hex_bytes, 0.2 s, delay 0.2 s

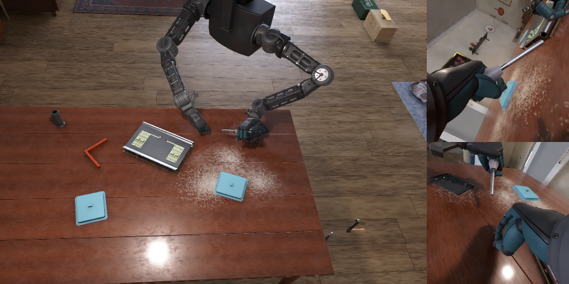R 52 1387 1123, 21 96 17, 62 0 -79, 0, tips 17 39 106, 19 52 108, 7 44 66, -10 41 59. L 259 1330 990, -5 73 -68, 70 51 49, 0, tips 36 -63 103, 20 -35 72, 5 -34 71, -9 -31 65. Base. Camera 1419, 6 80 59, 100 -8 0

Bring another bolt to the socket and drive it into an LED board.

69E6E974E884798B4CFFF8008008008008008008008008008008008008E367781F81083B82DFFF800800800800800800800800800800800800800800800
